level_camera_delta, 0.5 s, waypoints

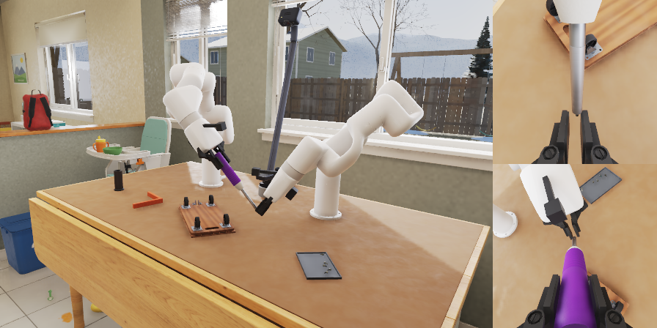R -83 239 1148, 62 77 -17, -52 23 -82, 31. L 65 389 1109, -55 82 14, 25 1 97, 12. Camera 500, 0 21 98, 100 -2 0

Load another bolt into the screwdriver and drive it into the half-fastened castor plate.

R491491511502512505469 L524529465500484497503
